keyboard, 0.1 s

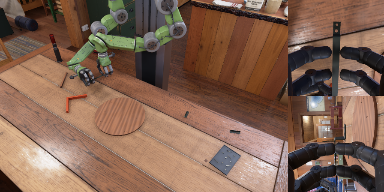R -344 833 1051, 66 1 -76, -1 100 1, 0, tips 18 -7 130, 18 6 130, -18 6 130, -18 -7 130. L -262 838 1134, 0 100 0, 67 0 -75, 11, tips 18 13 131, 18 -14 131, -18 -13 131, -18 14 131. Base. Camera 1710, 0 68 74, 100 0 0

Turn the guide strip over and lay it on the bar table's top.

L> x7 thumb 0 -1 -2 index 0 3 -2 middle 0 3 -2 ring 0 -3 -2
